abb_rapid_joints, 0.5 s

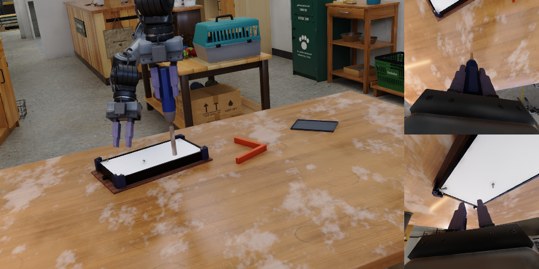R joints 11 16 -50 92 -24 -51 27, 420 37 97, 36 39 -85, -77 63 -4, 27. L joints 107 62 -125 118 -70 -2 -161, 400 339 306, 0 1 -100, -83 56 0, 30. Torso joints 573. Base. Camera 867 1295 583, -47 -81 -35, -84 53 -10
T_ROB_R: MoveAbsJ [11.4,16.3,-50.1,91.7,-24.1,-50.6,27.1], vmax, fine, tool0;
T_ROB_R: g_MoveTo 27.1;
T_ROB_L: MoveAbsJ [107.5,61.9,-124.6,117.8,-69.5,-1.9,-160.9], vmax, fine, tool0;
T_ROB_L: g_MoveTo 29.7;
Set_torso [573.0];
Set_base [0.0,0.0,0.0];

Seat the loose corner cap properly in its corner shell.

T_ROB_R: MoveAbsJ [19.8,2.4,-32.9,74.7,-55.6,-71.0,33.0], vmax, fine, tool0;
T_ROB_L: MoveAbsJ [107.6,61.9,-124.5,117.8,-69.6,-1.7,-161.0], vmax, fine, tool0;
T_ROB_L: g_MoveTo 0.0;
